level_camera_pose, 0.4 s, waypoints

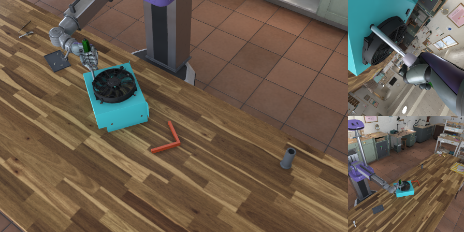R -344 1080 1150, 32 8 -94, 94 12 33, 0, tips 34 66 101, 18 32 75, 6 29 74, -8 27 69, -19 29 64. Base. Camera 1344, 0 77 63, 100 0 0
R414770537532508406594512533000t500500500i500500500m500500500r500500500l500500500 B500500500

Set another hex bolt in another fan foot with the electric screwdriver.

R414771537532507406594512533000t500499501i501499499m500501500l503500494
